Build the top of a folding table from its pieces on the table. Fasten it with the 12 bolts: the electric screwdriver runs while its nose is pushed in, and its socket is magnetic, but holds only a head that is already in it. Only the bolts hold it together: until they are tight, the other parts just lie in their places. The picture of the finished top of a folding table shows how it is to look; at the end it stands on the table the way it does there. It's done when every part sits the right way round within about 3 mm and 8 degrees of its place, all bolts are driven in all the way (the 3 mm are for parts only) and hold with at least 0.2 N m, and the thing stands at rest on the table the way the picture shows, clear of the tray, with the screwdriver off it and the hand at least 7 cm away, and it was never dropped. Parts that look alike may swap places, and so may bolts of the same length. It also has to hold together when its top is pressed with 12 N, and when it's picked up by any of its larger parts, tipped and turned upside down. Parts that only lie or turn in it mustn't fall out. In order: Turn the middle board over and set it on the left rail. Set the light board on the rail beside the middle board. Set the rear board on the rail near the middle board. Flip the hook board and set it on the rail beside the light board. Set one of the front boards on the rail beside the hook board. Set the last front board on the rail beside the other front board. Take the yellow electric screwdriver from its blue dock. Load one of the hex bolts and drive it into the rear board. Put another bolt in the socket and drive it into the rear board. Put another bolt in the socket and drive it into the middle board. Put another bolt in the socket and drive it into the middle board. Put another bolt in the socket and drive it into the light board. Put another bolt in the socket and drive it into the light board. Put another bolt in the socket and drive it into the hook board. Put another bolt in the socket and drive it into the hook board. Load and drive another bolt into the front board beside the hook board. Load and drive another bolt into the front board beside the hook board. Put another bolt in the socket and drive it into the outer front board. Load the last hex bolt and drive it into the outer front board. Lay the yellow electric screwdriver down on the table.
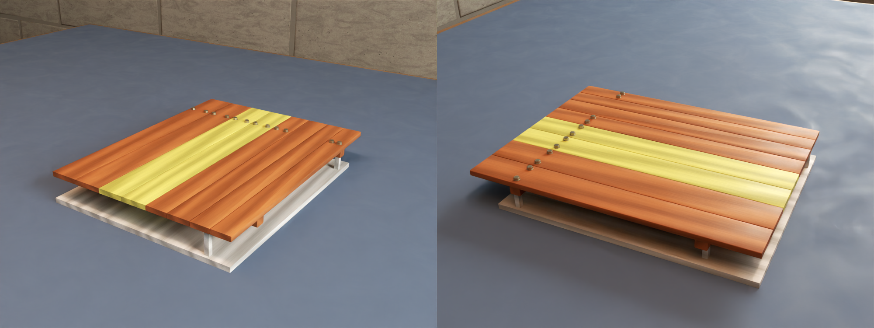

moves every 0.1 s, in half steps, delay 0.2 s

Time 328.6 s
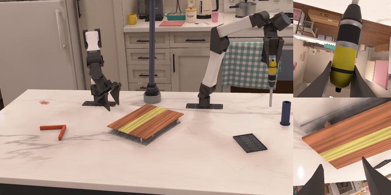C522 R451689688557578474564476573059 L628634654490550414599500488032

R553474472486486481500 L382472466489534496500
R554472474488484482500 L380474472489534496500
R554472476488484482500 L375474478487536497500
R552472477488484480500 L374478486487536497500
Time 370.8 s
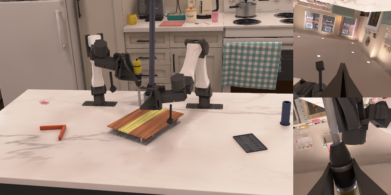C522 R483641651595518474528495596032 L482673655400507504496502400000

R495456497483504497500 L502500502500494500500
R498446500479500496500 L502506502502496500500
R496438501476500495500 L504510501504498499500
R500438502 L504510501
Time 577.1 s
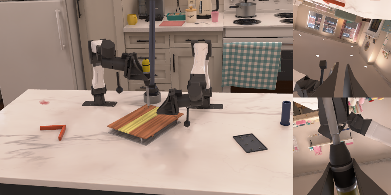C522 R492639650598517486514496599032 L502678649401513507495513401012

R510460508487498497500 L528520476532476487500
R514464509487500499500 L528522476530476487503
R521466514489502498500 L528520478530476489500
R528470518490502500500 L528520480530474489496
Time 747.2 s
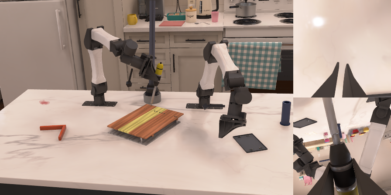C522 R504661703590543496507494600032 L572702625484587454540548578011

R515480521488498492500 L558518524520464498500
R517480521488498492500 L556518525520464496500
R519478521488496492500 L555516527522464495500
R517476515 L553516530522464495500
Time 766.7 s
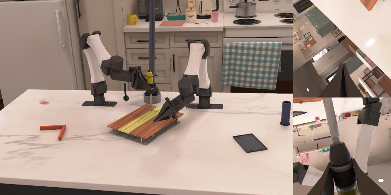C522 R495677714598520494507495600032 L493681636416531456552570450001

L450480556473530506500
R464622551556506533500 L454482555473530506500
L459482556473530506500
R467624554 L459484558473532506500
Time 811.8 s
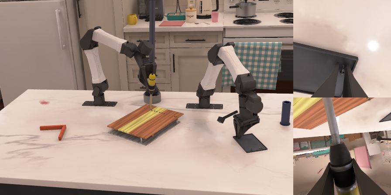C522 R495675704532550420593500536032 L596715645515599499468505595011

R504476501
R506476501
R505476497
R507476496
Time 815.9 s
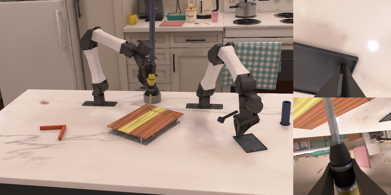C522 R495675705532550420593499537032 L596715645515599499467505594001

R511478494
R502476491
R499476494492502490500
R502472508483502487500
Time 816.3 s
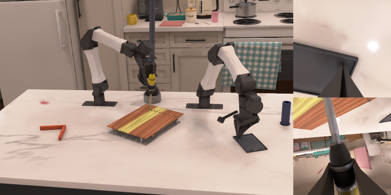C522 R495675704531551420593500536032 L596715645515599499468506595001

R501470516472502485500
R501470524468500484500
R500472527468500482500
R498474527467502480500
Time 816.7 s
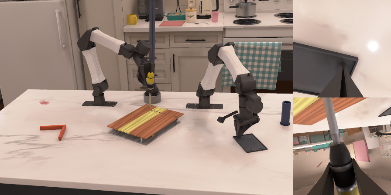C522 R494674707533544417593500536032 L596715645515599499468506595001

R497478525470502482500
R500482518478500484500
R502476508
hold
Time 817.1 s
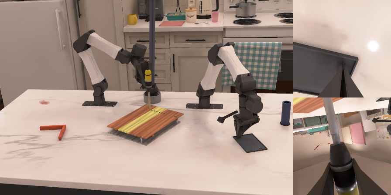C522 R492674713536525410593501537032 L596715645515599499468506595001

R504474499494502489500
hold
hold
hold
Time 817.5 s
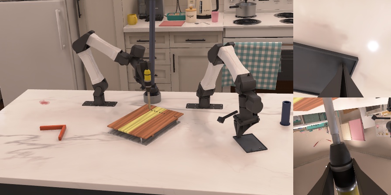C522 R492674714536522409593501537032 L596715645515599499468506594001

hold
hold
hold
hold
hold
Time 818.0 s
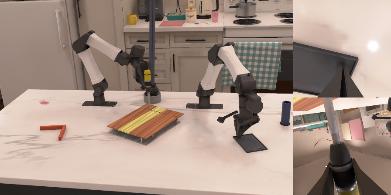C522 R492674714536522409593501537032 L596715645515599499468506595001

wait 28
L498504500
R504478499496500493500 L498496500
R500492500497500497500 L493488495498504500500
R495514505501498506500 L482480483492510502500
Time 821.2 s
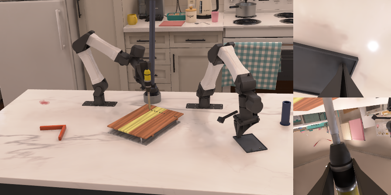C522 R492674714536522409593501537032 L595715645515599499468506595001

R487532507505498513500 L467476468487518505500
R480554510509496523500 L452478459481526506500
R473576516511496532500 L443482455477532507500
R464596522517494541500 L438488458477534507500
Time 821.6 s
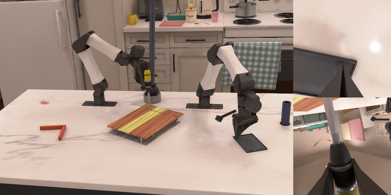C522 R492675714536522409593501537032 L593714644514599497472507596001

R452616525521494549500 L437490464479532507500
R444634532523492559500 L438492468479532507500
R442640535524492562500 L438490470479534507500
R442640535 L439488472477534507500
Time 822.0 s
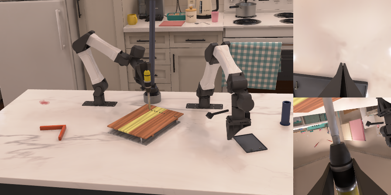C522 R492676714536522410593502537032 L580711635505598480494521598001

L435486475477534507500
R444638536 L431484476477534505500
L430482480478534505500
L432480486478534505500
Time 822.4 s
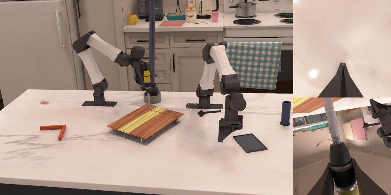C522 R491676713535522409593502536032 L568710629495594466514534593001

L434480489477534505500
L432480490477534505500
R444638536 L435480491477534505500
L435480493477534505500
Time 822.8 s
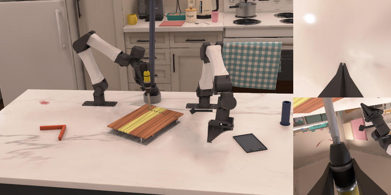C522 R491676713535522409593502536032 L555707626483588456533548581001

L436480497477534505500
L434480498476534503500
L433478502476532503500
R446638536 L434478506476532503500
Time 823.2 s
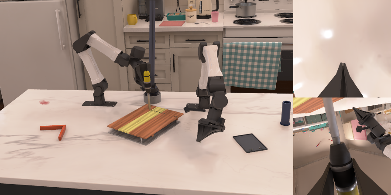C522 R491676713535522409593502536032 L544705625471581449546558567001

L434478508477532505500
L434476508474534503500
R444638534 L435476510474534503500
L435474514474532503500
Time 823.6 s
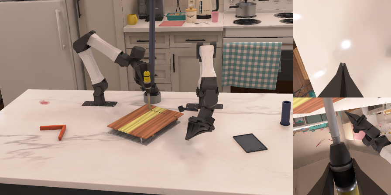C522 R491677713535522409593502536032 L530701625456571445558569543001

R444638536 L436474518475532505500
L437474520475532505500
L439476521474532503500
R444638536526488564500 L439474523474532503500
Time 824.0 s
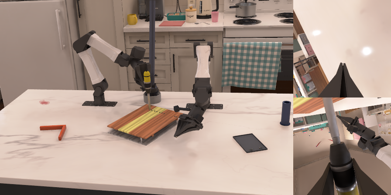C522 R491677713535522409593502536032 L517697628442561446563576517001

L442474527475530505500
L443474529473530506500
L446474534473530506500
R442638537 L449474537473532506500
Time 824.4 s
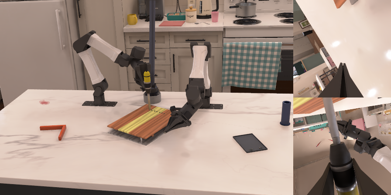C522 R491677713535522409593502536032 L505693632430550450562578492001

L451474539473532506500
L453474537471530506500
L453474537471528506500
R442640537 L453476541471528506500
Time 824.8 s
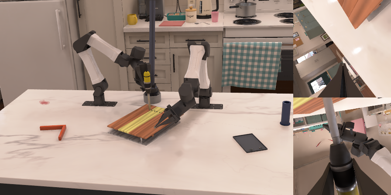C522 R491677713535522409593502536032 L495689638418539458555576466001

L456476544473530506500
L459476546471530508500
L461476545471528508500
R442640537 L463476549471528508500
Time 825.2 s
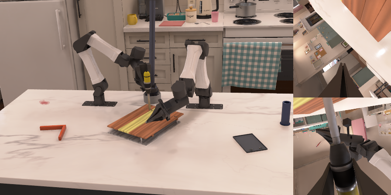C522 R491677713535522409593502536032 L486685646410529468543570443001

L463476549471528508500
L463476549471528508500
L465476548471528510500
R444640536 L470478549470528511500
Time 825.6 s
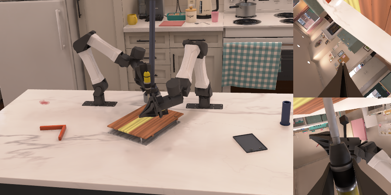C522 R491677713535522409593502536032 L480682653404521479529561426001

L474480551470526511500
L474478552470526513500
R450628533525488558500 L475478554472526512500
R459610527521490549500 L479480556472526512500
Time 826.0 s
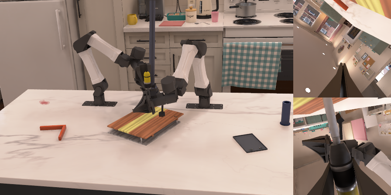C522 R491677714535522409593502536032 L472678664401511496509544411001

R468592523517492541500 L484482548475522509500
R477574519513492532500 L489486535483516508500
R484554514509494525500 L494490522491508504500
R492534510505494515500 L498492511495504503500
